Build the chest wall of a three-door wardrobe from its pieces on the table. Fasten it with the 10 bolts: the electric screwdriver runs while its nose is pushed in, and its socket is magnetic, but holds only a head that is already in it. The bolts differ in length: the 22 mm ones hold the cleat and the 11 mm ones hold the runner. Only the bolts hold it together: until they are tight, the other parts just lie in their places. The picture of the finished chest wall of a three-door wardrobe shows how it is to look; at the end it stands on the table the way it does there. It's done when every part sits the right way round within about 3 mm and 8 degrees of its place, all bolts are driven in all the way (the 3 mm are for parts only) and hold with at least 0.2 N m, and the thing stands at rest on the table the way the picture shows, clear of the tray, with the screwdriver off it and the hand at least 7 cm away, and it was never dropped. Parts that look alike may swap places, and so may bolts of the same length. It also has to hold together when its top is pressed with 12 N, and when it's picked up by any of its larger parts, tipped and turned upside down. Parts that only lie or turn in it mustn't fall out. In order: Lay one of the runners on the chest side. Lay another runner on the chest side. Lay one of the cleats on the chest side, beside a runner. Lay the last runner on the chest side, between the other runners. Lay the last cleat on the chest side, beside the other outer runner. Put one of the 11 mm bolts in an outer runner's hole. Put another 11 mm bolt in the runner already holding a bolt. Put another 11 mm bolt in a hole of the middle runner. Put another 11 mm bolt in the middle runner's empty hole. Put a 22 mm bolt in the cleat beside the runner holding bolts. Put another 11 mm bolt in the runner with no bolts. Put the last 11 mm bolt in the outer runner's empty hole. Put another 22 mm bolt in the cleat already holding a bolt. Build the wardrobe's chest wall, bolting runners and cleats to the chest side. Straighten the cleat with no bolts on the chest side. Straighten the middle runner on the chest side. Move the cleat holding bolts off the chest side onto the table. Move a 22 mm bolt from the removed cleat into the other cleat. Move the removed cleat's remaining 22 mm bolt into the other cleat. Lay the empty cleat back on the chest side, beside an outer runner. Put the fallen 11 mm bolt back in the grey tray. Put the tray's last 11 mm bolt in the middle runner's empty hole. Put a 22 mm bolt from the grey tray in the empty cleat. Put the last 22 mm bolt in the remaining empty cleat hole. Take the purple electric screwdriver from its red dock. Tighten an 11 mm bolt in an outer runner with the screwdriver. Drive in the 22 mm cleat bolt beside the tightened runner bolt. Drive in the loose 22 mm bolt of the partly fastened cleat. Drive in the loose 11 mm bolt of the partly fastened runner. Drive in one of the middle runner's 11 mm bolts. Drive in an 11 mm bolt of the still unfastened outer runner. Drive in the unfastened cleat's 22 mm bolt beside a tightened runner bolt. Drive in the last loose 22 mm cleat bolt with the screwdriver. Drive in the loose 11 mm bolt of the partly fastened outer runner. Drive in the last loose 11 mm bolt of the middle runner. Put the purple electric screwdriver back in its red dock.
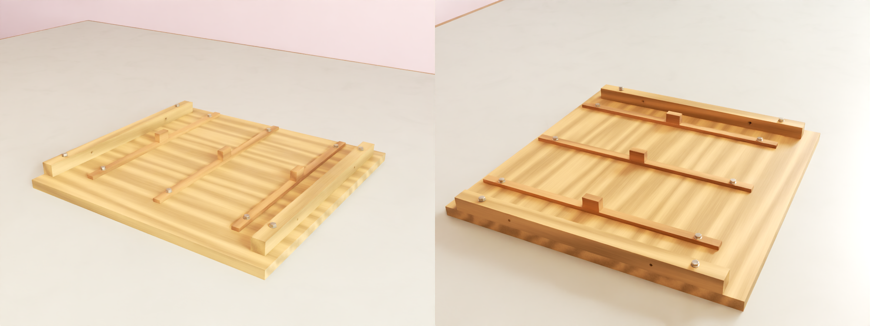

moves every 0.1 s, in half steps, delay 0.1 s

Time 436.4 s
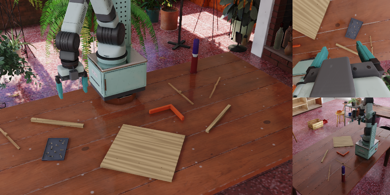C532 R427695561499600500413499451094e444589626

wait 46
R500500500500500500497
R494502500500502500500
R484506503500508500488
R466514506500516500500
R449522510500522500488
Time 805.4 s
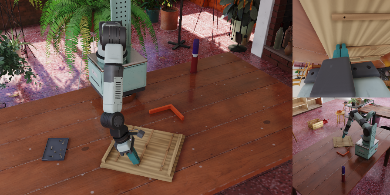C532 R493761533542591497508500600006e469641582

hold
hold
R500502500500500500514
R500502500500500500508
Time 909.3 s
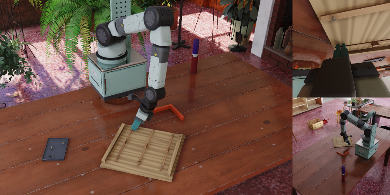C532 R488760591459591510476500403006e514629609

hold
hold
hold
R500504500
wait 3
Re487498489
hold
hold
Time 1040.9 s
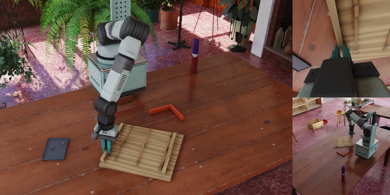C532 R460760549499600499596500473014e489636589

hold
hold
hold
hold
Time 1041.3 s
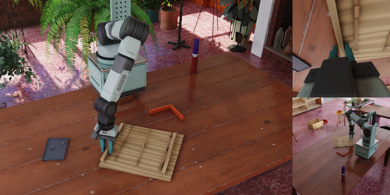C532 R460761550499600498596500473026e489636589

R500496500
R502492500
R502484500500500500503
R500472500502498500500
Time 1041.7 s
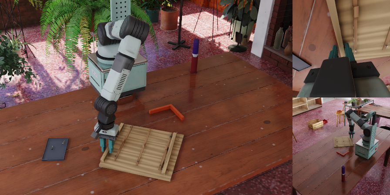C532 R461760550499600498596500473026e489635589

R500466500502496500504
R500472500502496500500
R500484498502498500500
R502494500
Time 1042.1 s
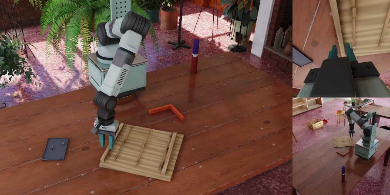C532 R460754550499600499597500475030e490631591

hold
R500500500
hold
hold
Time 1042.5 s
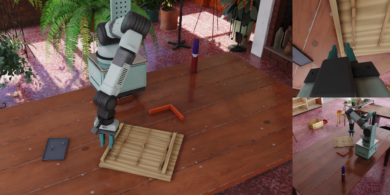C532 R461753550499600500597500475030e490631592

hold
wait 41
R500492500
R500482500500500500506
R510468497500492500500
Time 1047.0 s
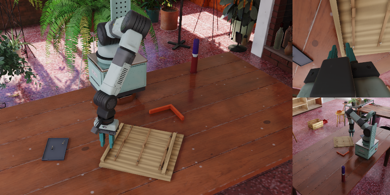C532 R461752549499600500597500475030e490631592

R524456494500482500515
R538456495500474500500
R548464497500468500508
R554472498502464500500
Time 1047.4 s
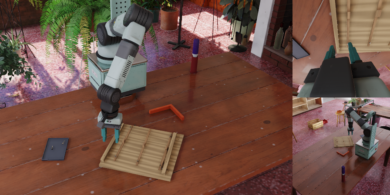C532 R466744549500600499599500489051e493625596

R556476500502462500509
R554480500500462500500
R556482498500462498506
R558482500500462500500
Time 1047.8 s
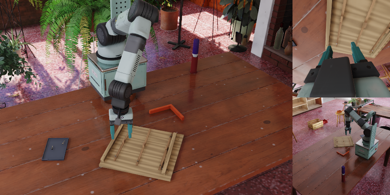C532 R478739548500600500599500517067e497622601

R558484502500464500506
R558486500500464500500
R556488498500462500503
R556492498500464500500
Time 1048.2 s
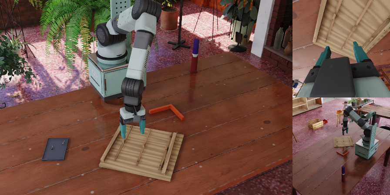C532 R490736548500600500591500542077e501620605

R556492498500464500503
R556492500500462500500
R556494500500462498500
R558494500500462498500
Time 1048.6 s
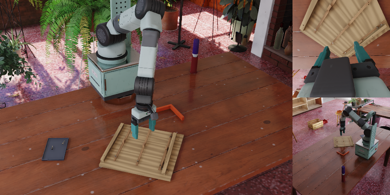C532 R501734548500600500576501565080e504620607

R556494498500464500500
R556496498500464500500
R554498500500464500500
R554500500500462500500
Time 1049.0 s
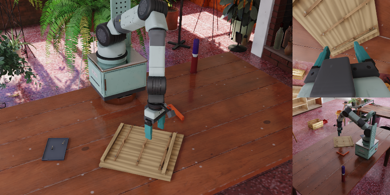C532 R513733548500600500556500583080e507621609

R556504500500462500500
R554510498500466500500
R546514499500470500500
R532516498500478500500
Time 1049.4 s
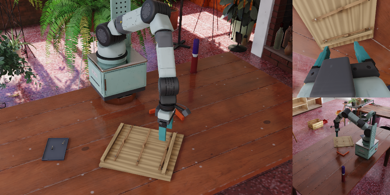C532 R525734548500600500533500594080e511623609

R520518501500488500500
R510514501
R504506500500498500500
hold
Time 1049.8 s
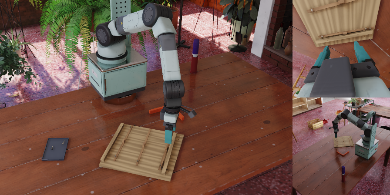C532 R528737548499600500525500597080e512627609

hold
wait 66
R500498500
R500488500
R498476502500498500495
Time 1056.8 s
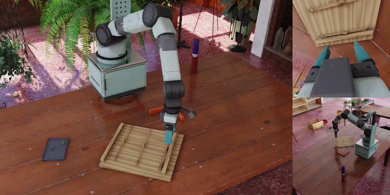C532 R528737548499600500524500597080e512627609

R496468506500490500500
R493468511500480500486
R487480517500472500500
R483492521500466500492
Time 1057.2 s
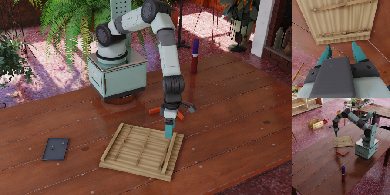C532 R528732549499600500517500599066e511622611

R482504525500464500500
R482508525500464500491
R480512525502464500500
R480514523502464500494
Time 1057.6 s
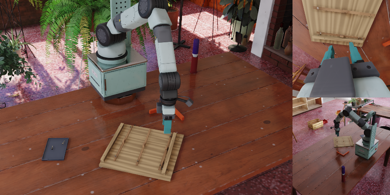C532 R524731554500600500492500600049e507618612

R480514525500464500500
R480514527500462500494
R482514527500462500500
R482516525500464500497
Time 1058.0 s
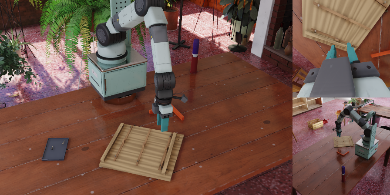C532 R520734559500600500465500594037e503615611

R482516525500464500500
R484516525500464500497
R482516523500464500500
R482518525500464500500
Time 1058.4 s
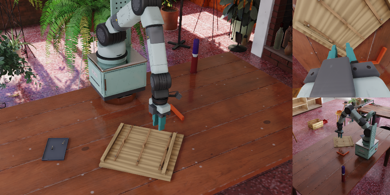C532 R516738564500600500442500581031e500613610

R482520525502464500500
R484520525500464500500
R484522525500464500500
R486522527500464500500
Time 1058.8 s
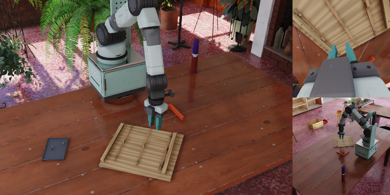C532 R512742569500600500422500563031e497613608

R482524525500464500500
R482528523500464500500
R483532521500466500500
R487532519500472500500
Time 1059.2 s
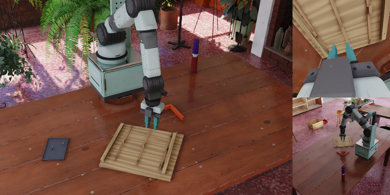C532 R509747575500600500409500541031e494614605

R491530511500482500500
R494526506
R498514502500496500500
R500504500500498500500
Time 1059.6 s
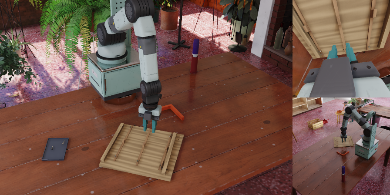C532 R507753577500600500404500527031e494618602

hold
hold
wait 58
R498502500500500500497
R496510500500498500507
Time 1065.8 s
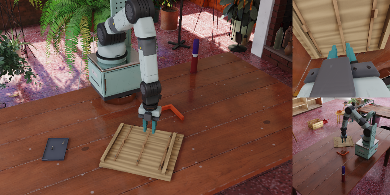C532 R507754577500600500404500527031e494618602

R492520501500496500500
R490530501500496500500
R490534503
R494530502500498500500
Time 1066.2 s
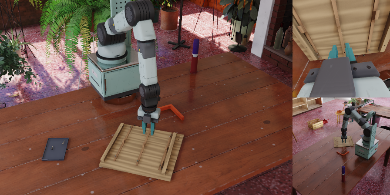C532 R505757577500600500403500524028e494621600

R498520500500498500503
R500510498
R500504498500500500495
hold
